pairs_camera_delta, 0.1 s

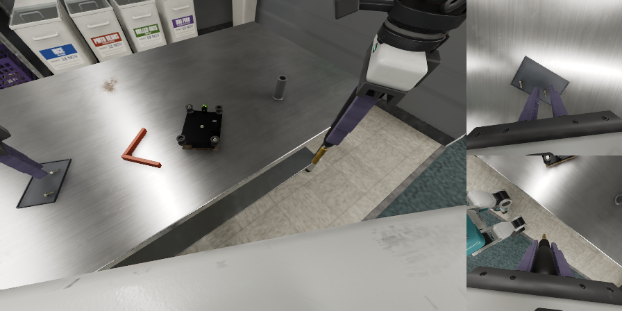R 211 -50 351, 0 56 83, 48 -73 49, 34. L -567 43 500, 0 56 83, -77 -53 36, 26. Camera 482, 0 -56 -83

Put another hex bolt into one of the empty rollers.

R: position x=+0 y=-1 z=-1 grip=-10 | L: position x=+0 y=+1 z=+1 grip=-7
